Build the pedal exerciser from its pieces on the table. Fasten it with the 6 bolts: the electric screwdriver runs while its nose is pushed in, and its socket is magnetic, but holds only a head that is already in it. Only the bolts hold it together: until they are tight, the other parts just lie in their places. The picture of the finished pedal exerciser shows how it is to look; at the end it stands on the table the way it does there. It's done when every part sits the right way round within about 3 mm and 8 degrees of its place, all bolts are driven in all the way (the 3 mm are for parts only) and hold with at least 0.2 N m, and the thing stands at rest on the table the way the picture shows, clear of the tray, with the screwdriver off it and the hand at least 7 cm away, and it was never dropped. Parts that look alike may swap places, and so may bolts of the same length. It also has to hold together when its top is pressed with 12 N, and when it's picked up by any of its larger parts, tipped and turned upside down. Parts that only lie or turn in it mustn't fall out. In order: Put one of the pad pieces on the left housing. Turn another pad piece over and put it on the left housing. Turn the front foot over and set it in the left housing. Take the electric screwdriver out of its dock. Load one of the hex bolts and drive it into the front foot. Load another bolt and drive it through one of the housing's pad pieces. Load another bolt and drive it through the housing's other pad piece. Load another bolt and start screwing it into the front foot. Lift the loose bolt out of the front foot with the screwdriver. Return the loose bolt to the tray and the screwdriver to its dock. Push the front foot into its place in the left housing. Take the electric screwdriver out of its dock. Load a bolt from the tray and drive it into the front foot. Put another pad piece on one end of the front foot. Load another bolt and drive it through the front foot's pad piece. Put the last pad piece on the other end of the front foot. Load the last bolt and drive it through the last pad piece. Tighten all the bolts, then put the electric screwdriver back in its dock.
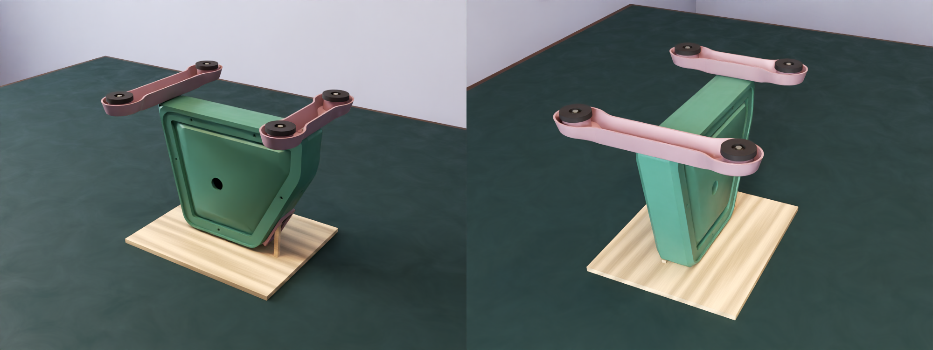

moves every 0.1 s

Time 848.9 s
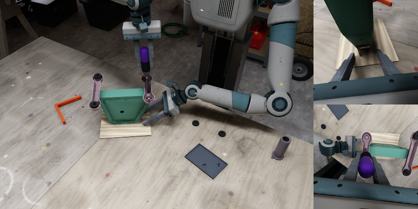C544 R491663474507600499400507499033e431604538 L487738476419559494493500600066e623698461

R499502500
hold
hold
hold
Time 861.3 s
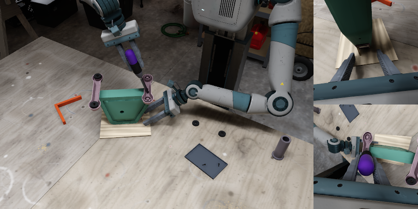C544 R483665475533594497406533496034e424615552 L487738477420559494493500600066e623698461

R490506498
R488507498
R487508497
R485509498504502492500
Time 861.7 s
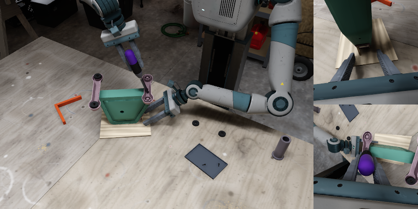C544 R483665475533594498406533496034e424615552 L488738477420559494493500600066e623698461

R485509497
R485509498
R485509498 L502528498
hold
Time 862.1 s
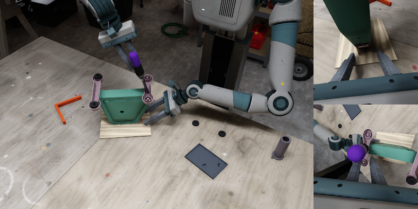C544 R482666477537593500407537496024e424617553 L488738477419559494493500600066e623698461

R489509492501504496476
R499501498500500500500 L499501498500500500500 B500500500
hold
hold
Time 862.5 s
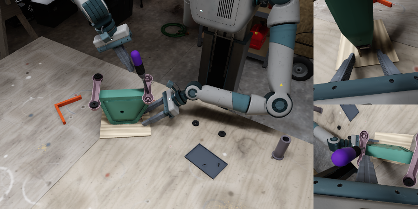C544 R478668475539592501408539498000e423618553 L486738476419558494493500600066e624699462

hold
hold
R501500501
hold
